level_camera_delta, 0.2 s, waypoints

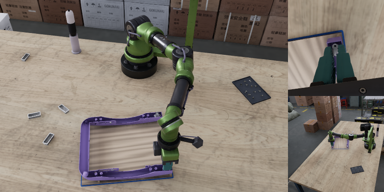R 76 901 571, 1 100 1, 11 1 -99, 10. Camera 961, 0 71 70, 100 0 0

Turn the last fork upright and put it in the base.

R500501500499500499497
